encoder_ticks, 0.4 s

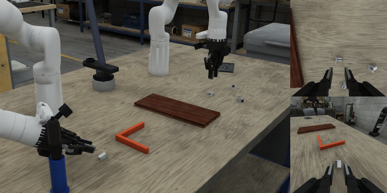R joints -68 59 -13 107 -41 63 159, 395 -460 59, 35 80 -49, 91 -41 0, 25. L joints 1 27 -19 117 14 38 151, 415 231 106, 0 0 -100, 0 100 0, 30. Camera 1074 -1027 571, -58 72 -38, 77 63 1
1273,2715,1900,3263,1579,2768,3856,25,2062,2355,1831,3383,2207,2478,3762,30

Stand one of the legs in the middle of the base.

1272,2721,1898,3266,1574,2758,3861,24,2060,2354,1830,3383,2206,2479,3764,29
